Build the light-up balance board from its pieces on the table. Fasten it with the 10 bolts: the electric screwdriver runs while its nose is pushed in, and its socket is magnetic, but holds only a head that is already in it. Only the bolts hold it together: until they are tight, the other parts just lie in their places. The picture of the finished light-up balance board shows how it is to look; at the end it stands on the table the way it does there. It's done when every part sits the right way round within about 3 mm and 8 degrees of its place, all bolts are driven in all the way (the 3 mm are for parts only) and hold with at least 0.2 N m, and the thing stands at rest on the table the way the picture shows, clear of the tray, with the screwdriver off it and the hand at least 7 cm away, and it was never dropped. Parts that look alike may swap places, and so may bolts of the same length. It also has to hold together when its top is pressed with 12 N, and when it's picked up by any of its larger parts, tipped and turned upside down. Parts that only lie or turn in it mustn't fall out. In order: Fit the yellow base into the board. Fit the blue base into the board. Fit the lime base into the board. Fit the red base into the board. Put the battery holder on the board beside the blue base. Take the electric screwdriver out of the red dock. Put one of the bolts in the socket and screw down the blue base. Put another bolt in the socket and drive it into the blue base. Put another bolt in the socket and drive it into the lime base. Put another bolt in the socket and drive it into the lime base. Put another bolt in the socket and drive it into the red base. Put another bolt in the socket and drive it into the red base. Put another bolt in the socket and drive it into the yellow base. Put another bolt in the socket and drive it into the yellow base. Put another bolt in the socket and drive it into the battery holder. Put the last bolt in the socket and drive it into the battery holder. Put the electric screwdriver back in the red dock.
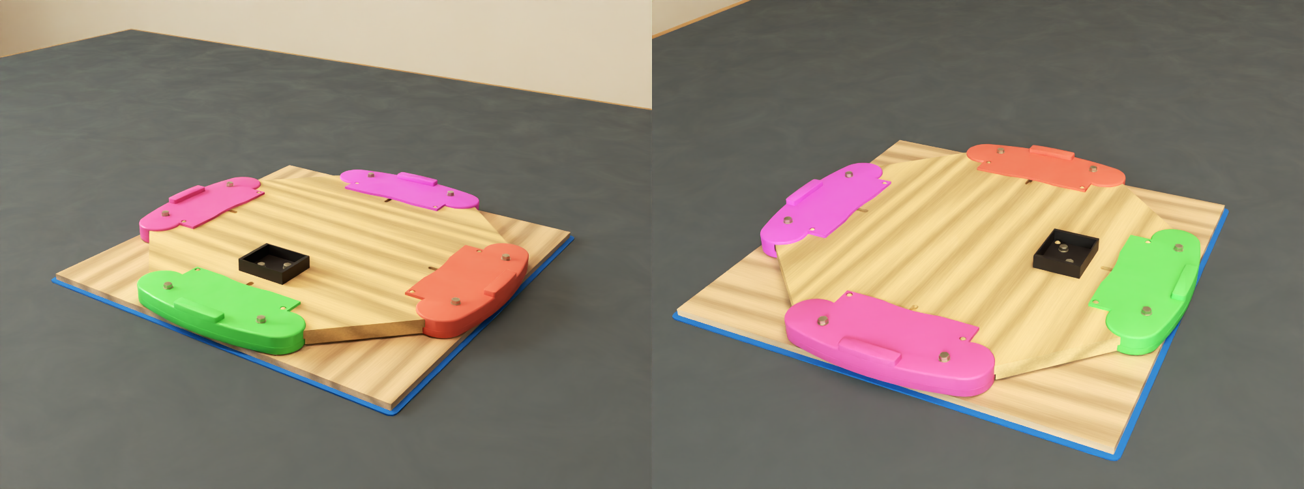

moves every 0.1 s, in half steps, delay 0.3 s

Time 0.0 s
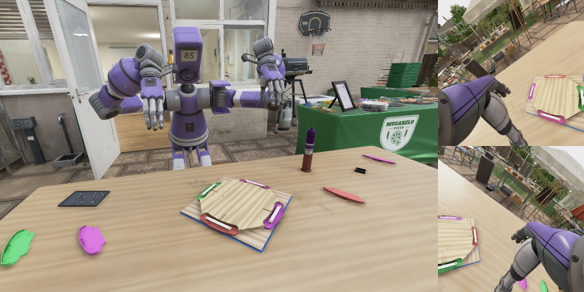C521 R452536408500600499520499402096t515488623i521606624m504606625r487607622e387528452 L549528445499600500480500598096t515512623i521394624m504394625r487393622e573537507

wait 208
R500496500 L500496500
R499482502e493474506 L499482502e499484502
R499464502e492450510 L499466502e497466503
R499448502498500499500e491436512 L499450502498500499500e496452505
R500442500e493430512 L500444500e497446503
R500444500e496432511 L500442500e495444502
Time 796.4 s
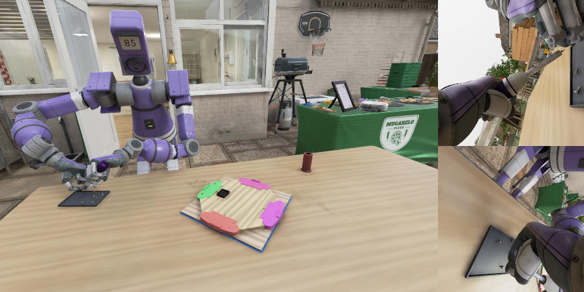C521 R362606417542570443553533578000t517539606i520550607m506544566r490542559e286539476 L393588394512554417569556546000t535437602i520464570m506465570r491468563e459594493

L500498500502500501500
R500500500
hold
hold
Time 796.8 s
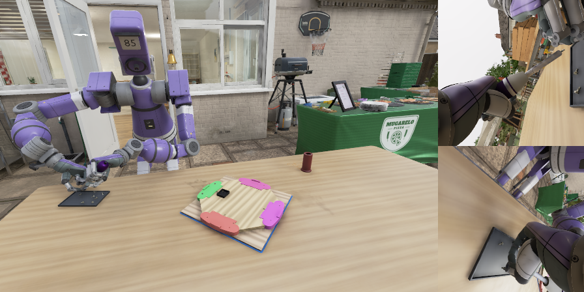C521 R362607417542570443553533579000t517539606i520550607m506544566r490542559e286539476 L393588394512554417569556546000t535437602i520464570m506465569r491468563e459594493

hold
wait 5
Lm499490488
hold
hold
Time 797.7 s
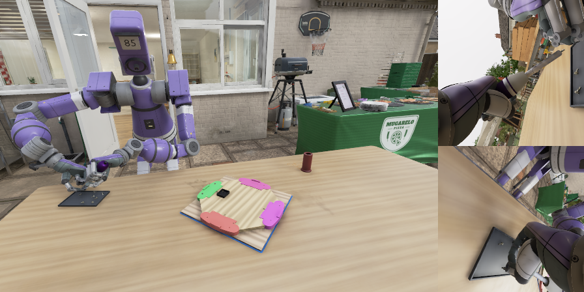C521 R362606417542570443553533579000t517539606i520550607m506544566r490542559e286539476 L393588394511554417569556546000t535437602i520464570m505465570r491468563e459594493

hold
hold
Lm500490488
hold
hold
Lr499489490
Lm501490488
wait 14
Lm500489488
L504494500r499488491
L509490499
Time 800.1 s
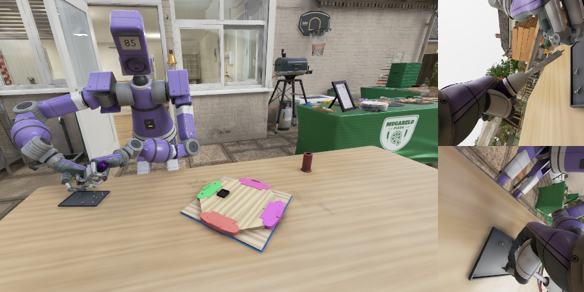C521 R362606417542570443553533579000t517539606i520550607m506544566r490542559e286539476 L393588394511554417569556546000t535437602i520464570m506465570r491468563e459594493

L522482493
L537474488501498498500
L556472481501496492500
L576476475500492487500
L590480470503490482500
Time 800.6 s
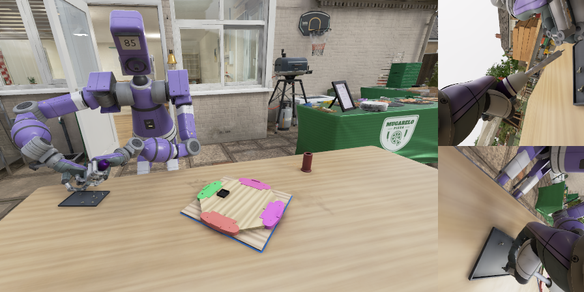C521 R362606417542570443553533579000t517539606i520550607m506544566r490542559e286539476 L396585393512554417569556546000t535437602i520464570m506465570r491468564e463592492

L595484469501488479500
L599484469501488479500e561466485
L604482468500488478500
L604480467500486478500
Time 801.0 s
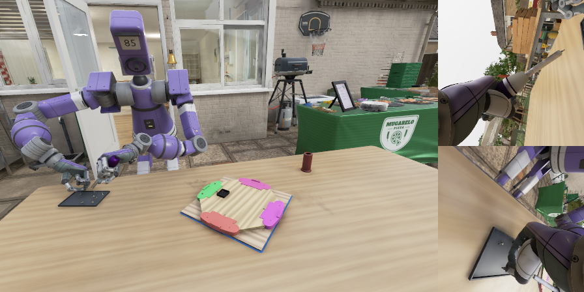C521 R362606417542570443553533579000t517539606i520550607m506544566r490542559e286539476 L413580388522552418572549550000t535437602i520464570m506465570r491468564e474587488

L601484465501486479500m499490487
L599484464501488479500e549460489
L600482467500488478500
L599484469500486478500r498489490
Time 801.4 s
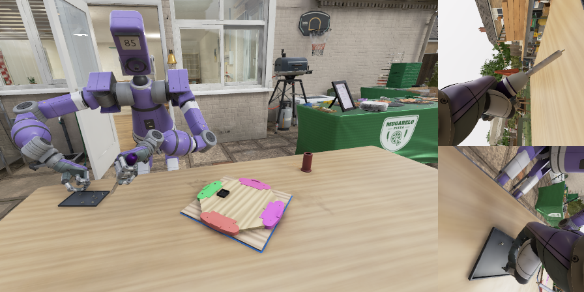C521 R362606417542570443553533579000t517539606i520550607m506544566r490542559e286539476 L432578382535548419574539555000t535437602i520464570m506465570r491468564e483582487

L599486469501486479500
L602486468502488477500
L608486468500488477500m500490488e535462498
L610484469500486477500
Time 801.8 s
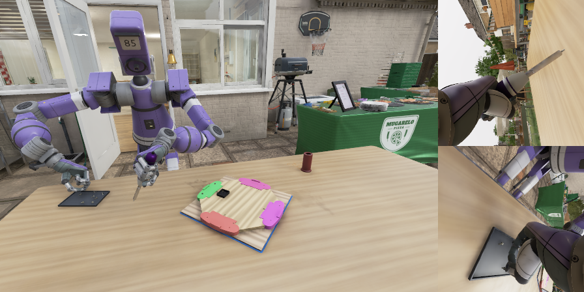C521 R362606417542570443553533579000t517539606i520550607m506544566r490542559e286539476 L453574376550541423574527562000t535437602i520464570m505465569r491468563e492575485

L606482469500486478500i502492487m501490488
L601482470500488478500r499488490
L604486468500488478500
L604486467501488479500
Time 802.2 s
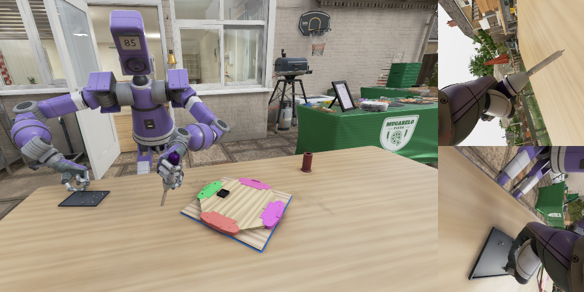C521 R362606417542570443553533579000t517539606i520550607m506544566r490542559e286539476 L479571368564530429570513570000t535437602i520464570m505465569r490468563e499566484

L602486468501488479500e506470483
L595488469499488480500
L585494472500488483500
L561506480500492487500i501492487
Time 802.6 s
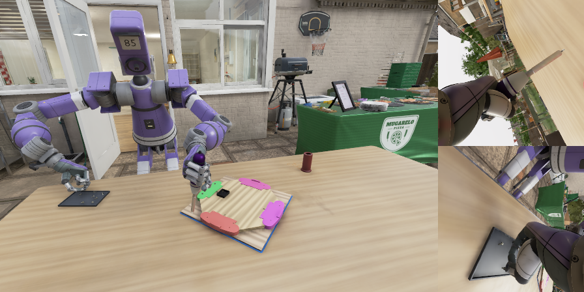C521 R362606417542570443553533579000t517539606i520550607m506544566r490542559e286539476 L501567362574519435565503576000t535437602i520464570m506465569r491468563e501560482

L537518488501496492500
L513522494
L503516497
L498506499r499488491
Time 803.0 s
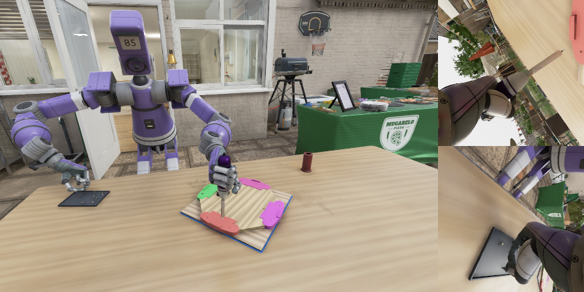C521 R362606417542570443553533579000t517539606i520550607m506544566r490542559e286539476 L516566358580510441560496580000t535437602i520464570m506465569r491468563e500558479

L497504501
hold
L500502500
hold
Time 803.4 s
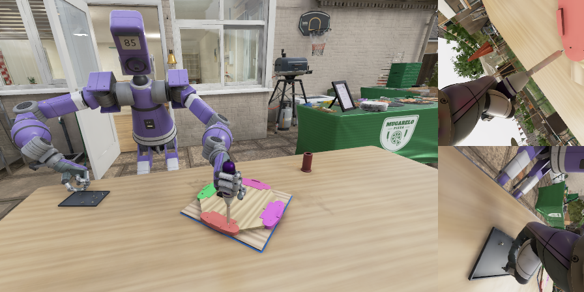C521 R362606417542570443553533579000t517539606i520550607m506544566r490542559e286539476 L518570357580508441560495580000t535437602i520464570m506465569r491468563e498560479

hold
hold
L500498500499500502500
Lm500490488
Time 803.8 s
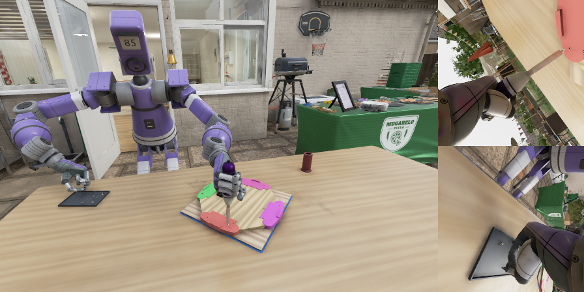C521 R362606417542570443553533579000t517539606i520550607m506544566r490542559e286539476 L518570357580509441560495580000t535437602i520464570m506465570r491468564e498560478

hold
hold
hold
hold
Lr499488490
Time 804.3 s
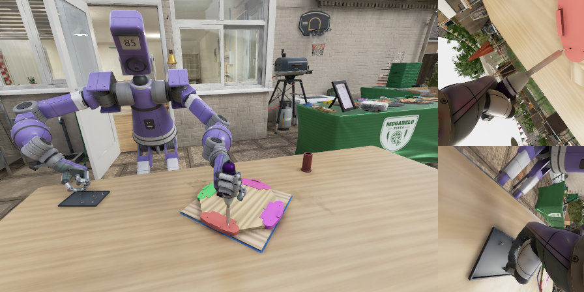C521 R362606417542570443553533579000t517539606i520550607m506544566r490542559e286539476 L518570357580508441560496580000t535437602i520464570m506465570r491468563e498560478

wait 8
Lm499490488
hold
hold
hold
hold
hold
Lm500490488
hold
hold
L502502501
L504506500m501490488
L504508500
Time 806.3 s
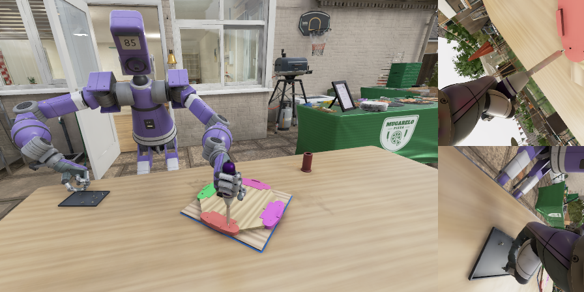C521 R362606417542570443553533579000t517539606i520550607m506544566r490542559e286539476 L518570357580508441560496580000t535437602i520464570m505465570r491468563e498560478

L502508501
L502506501
L500506500
L500504500
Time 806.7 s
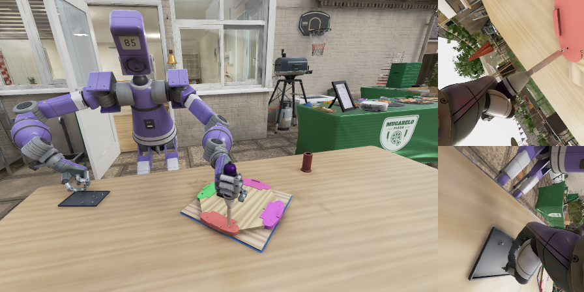C521 R362606417542570443553533579000t517539606i520550607m506544566r490542559e286539476 L519572357580508441560496580000t535437602i520464570m506465570r491468563e498561478

L498504499
L498502499
L498502499
hold
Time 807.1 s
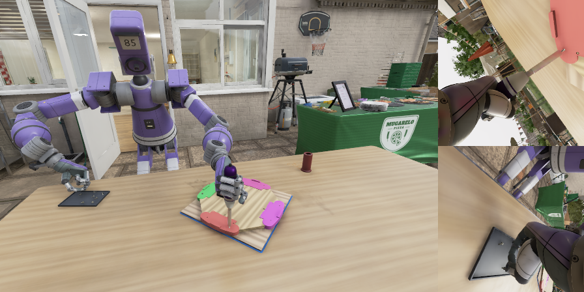C521 R362606417542570443553533579000t517539606i520550607m506544566r490542559e286539476 L519573357580508441560496580000t535437602i520464570m506465570r491468563e497562478

L498500499
Lm500490487
hold
hold
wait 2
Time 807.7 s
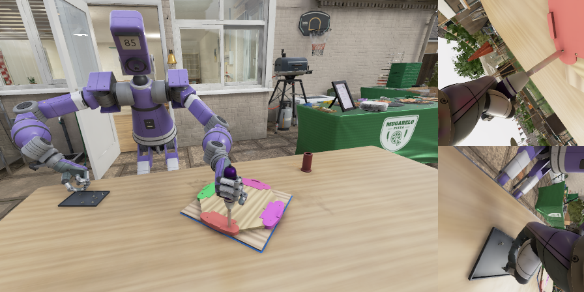C521 R362606417542570443553533579000t517539606i520550607m506544566r490542559e286539476 L519574357580508441560495580000t535437602i520464570m506465569r491468563e497562478

hold
hold
hold
hold
Lm499490488
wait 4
Lm500490488
Li501492486
hold
L500500500
L500506500m501490488
L499514502
L499520502
L500522500
hold
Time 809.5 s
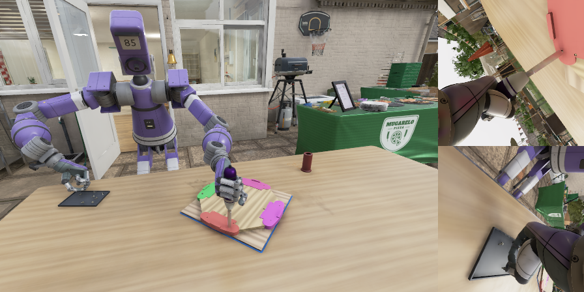C521 R362606417542570443553533579000t517539606i520550607m506544566r490542559e286539476 L519574357580508441560496580000t535437602i520464570m506465569r491468563e496562478

hold
hold
hold
L497514501
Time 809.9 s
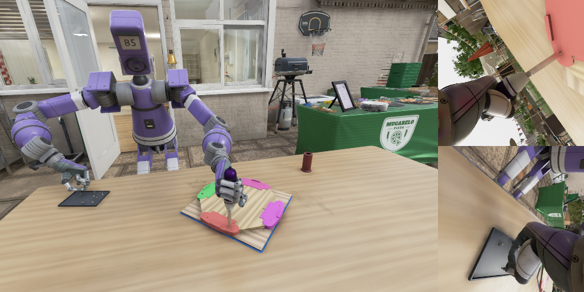C521 R361606417542570443553533578000t517539606i520550607m506544566r490542559e286539476 L519575357580509441560496580000t535437603i519464570m506465569r491468563e496562478

hold
hold
hold
L497512501
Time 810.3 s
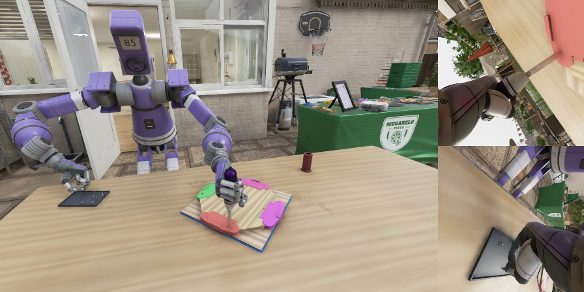C521 R362606417542570443553533579000t517539606i520550607m506544566r490542559e286539476 L519575357580510441560496580000t535437603i519464570m506465569r491468563e496562478

L497510501i502492487
hold
hold
hold
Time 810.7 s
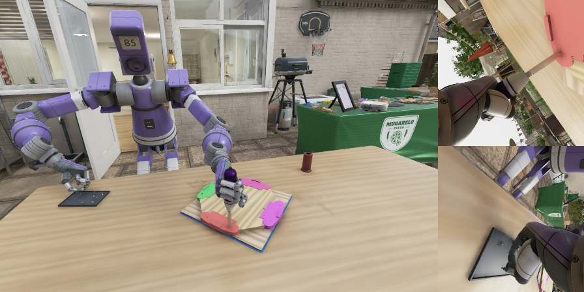C521 R362606417542570443553533579000t517539606i520550607m506544566r490542559e286539476 L519575357580510441560495580000t535437603i520464570m506465569r491468563e496562478

hold
Lm500489488
hold
hold
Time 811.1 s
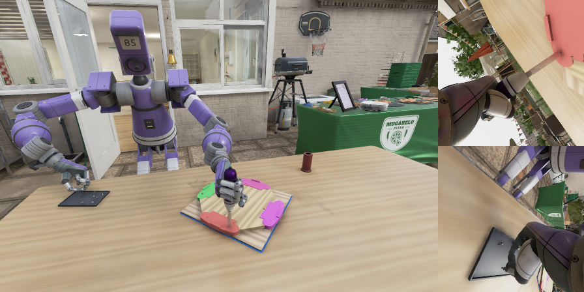C521 R362606417542570443553533579000t517539606i520550607m506544566r490542559e286539476 L519575357580509441560495580000t535437603i520464570m506465569r491468563e496562478

hold
hold
Li501492487
hold
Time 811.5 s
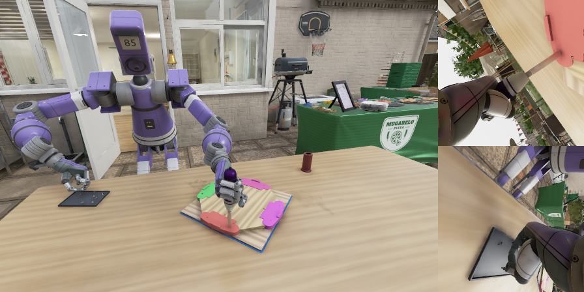C521 R362606417542570443553533578000t517539606i520550607m506544566r490542559e286539476 L519575357580509441560495580000t535437603i520464570m505465570r491468563e496562478

hold
hold
hold
hold
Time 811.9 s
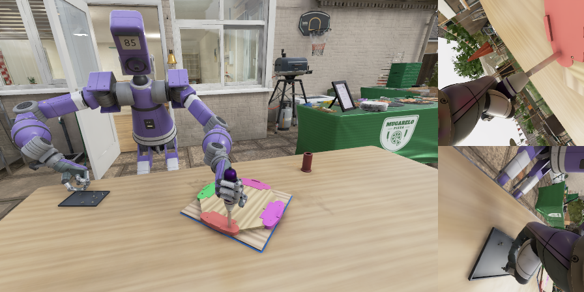C521 R362606417542570443553533579000t517539606i520550607m506544566r490542559e286539476 L519575357580509441560495580000t535437603i520464570m505465570r491468563e496563478

hold
hold
hold
hold
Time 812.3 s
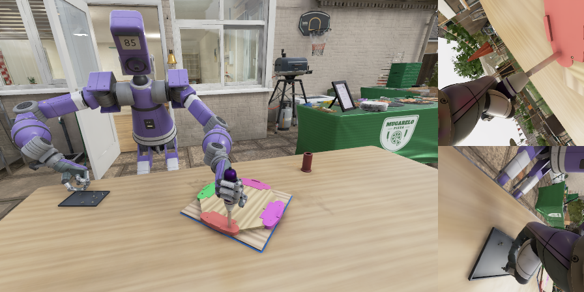C521 R362606417542570443553533579000t517539606i520550607m506544566r490542559e286539476 L519575357580509441560495580000t535437603i520464570m505465570r491468563e496563478

L499510502
hold
hold
L498510499
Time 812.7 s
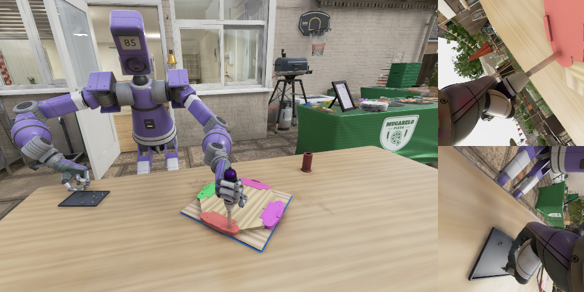C521 R362606417542570443553533579000t517539606i520550607m506544566r490542559e286539476 L519575357580509441560495580000t535437602i520464570m505465570r491468563e496563478

L498510499i502492487
Lr500488490
hold
hold
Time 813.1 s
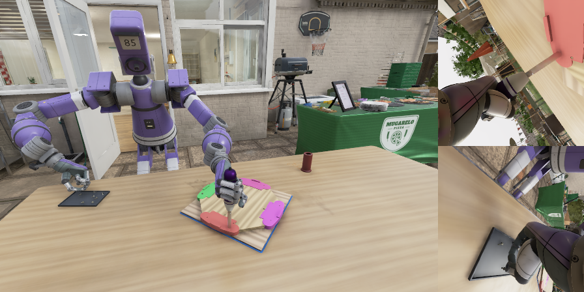C521 R362606417542570443553533579000t517539606i520550607m506544566r490542559e286539476 L519576357580509441560495580000t535437603i520464570m505465569r491468563e496563478

hold
hold
hold
hold
hold
Lr499488490
hold
Li501492487
hold
hold
hold
hold
Lr498489490
hold
hold
hold
hold
hold
Lm500490487r500488490
hold
hold
hold
hold
Li502492487
hold
hold
hold
hold
Lm501489488r499488491
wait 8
Li501492487m500490488
hold
Lr499489490
hold
hold
hold
hold
hold
hold
hold
L497506501
L499500502
L499496502
L500488500
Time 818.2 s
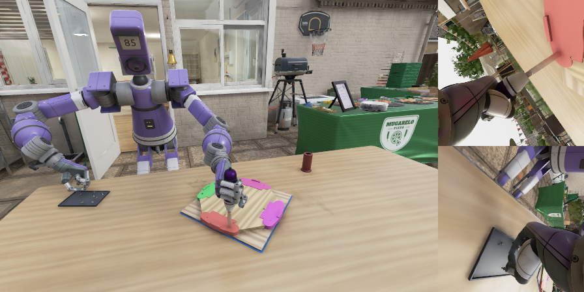C521 R362606417542570443553533579000t517539606i520550607m506544566r490542559e286539476 L519576357580509441560495580000t535437602i520464570m506465569r491468563e496563478

L500480500
R500500500t500501500i500500499m500500501r500500501 L497464501
R502500501502502501500t500497501i499506501m500500502r500499503 L491460507500500504500
R509500493512512502500t500492502i498512501m500498505r500499505 L475466516500504511500
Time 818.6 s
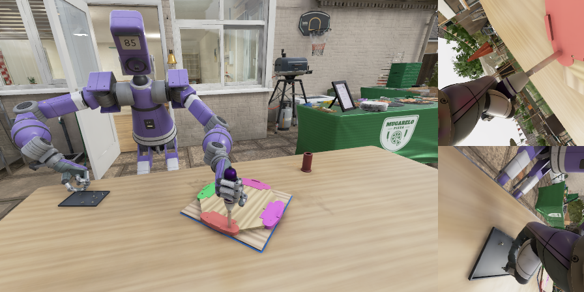C521 R362606417542570443553533579000t517539606i520550607m506544566r490542559e286539476 L519573356580509441560495580000t535437602i520464570m506465570r491468563e497562478

R520500482525524501500t500491501i498513501m500498505r500499505 L456480531500508517500
R529498474536534501500m500499504r500499504e528512455 L437498543500512522500
R537498471544540502500 L428508550501514526500
R541496466550546504500m500501502 L420514553501516530500
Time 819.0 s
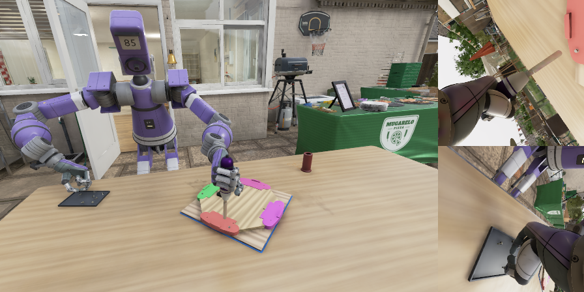C521 R363607415537576446559526576003t517533607i518560608m506542571r490541564e288540473 L514567360578513438562500578000t535437602i520464570m506465570r491468563e502560482

R544498463552550503500 L417514556503518533500
R542500462552552503500 L417514556503518533500
R542502462554552503500m500501501 L419512557501516532500
R535506468548546503500i500499500 L419514557501516530500
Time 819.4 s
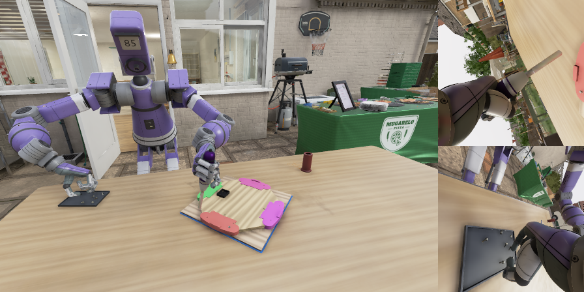C521 R371607409520592466581504559008t517531607i518564608m506543573r490540566e297544462 L497570370566528430569512571000t535437602i520464570m506465569r491468563e506564491

R529510474538536501500 L418518559501516530500
R516514485523524502500 L418516559501516532500
R507512494508510501500 L418514559501516532500m499490488
R501508498 L415514560501518532500
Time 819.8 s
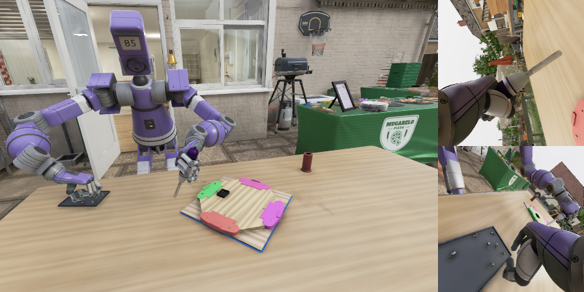C521 R377608404512599491595492531008t517530607i518564608m506544574r490540566e305546454 L481573380552539424573526563000t535437602i520464570m506465569r491468563e507567497

L421514556501518530500
R500502500500500500500 L423516552501516530500
L426516549501516530500
L433514543501514526500m500490488
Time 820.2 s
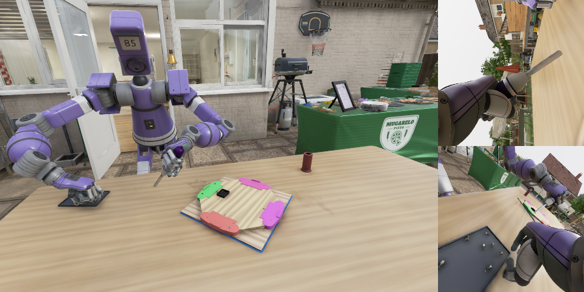C521 R379610403511599497597490524008t517530607i518564608m506544574r490540566e309548452 L461577393531549418572544553000t535437602i520464570m505465569r491468563e505575507

L457508529500508517500
L475504516501504509500
Lr498488491
L497500501502502501500m501490488
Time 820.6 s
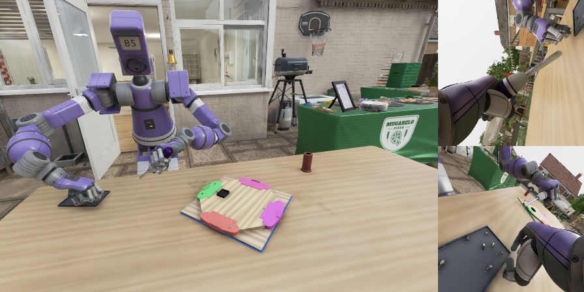C521 R379610403511599497597490524008t517530607i518564608m506544574r490540566e309548452 L448580402514553416568556547000t535437602i520464570m505465569r491468563e501581512

hold
hold
hold
Lr499488490
